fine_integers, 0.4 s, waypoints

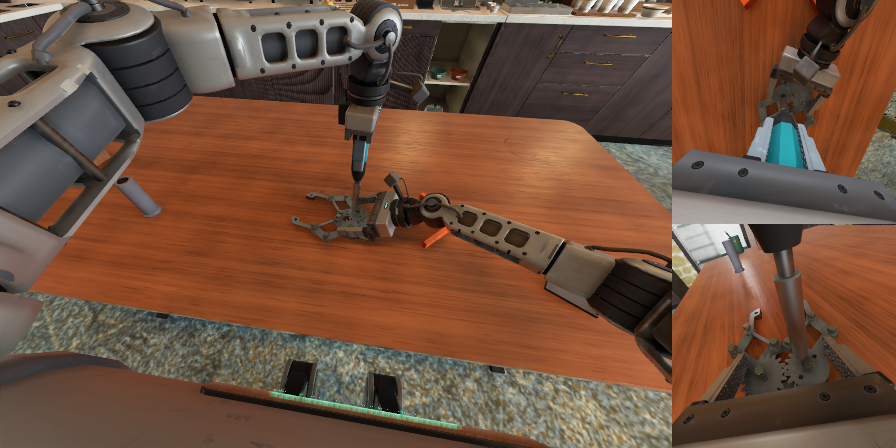R 494 26 793, 21 87 -45, 97 -24 0, 103. L 513 14 954, 0 0 -100, -99 13 0, 30. Base. Head 8 52. Camera 112 10 1240, 61 8 -79, 14 -99 0
49425,2605,79280,-17549,-13810,-10816,10269,51279,1438,95356,-20756,23567,18,3032,0,0,0,1381,9084

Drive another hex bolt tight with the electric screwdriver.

49108,2255,77492,-17772,-14118,-10378,10269,51587,673,94556,-20726,23591,62,2011,-7,0,2,1376,9068
